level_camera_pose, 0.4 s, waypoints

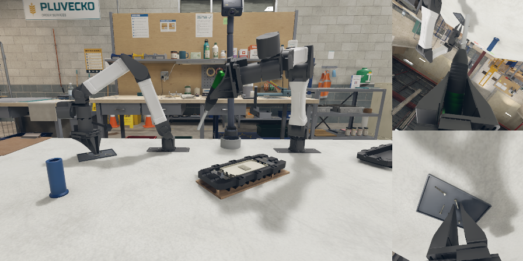R -427 288 866, -1 100 0, -29 -1 -96, 12. L 57 37 677, -95 18 25, -18 35 -92, 35. Camera 312, 0 22 98, 100 0 0
R393572466499600500471499404012 L514509419405518525482535408035

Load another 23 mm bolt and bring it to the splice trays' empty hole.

R394574466 L514509419405518525482535408025
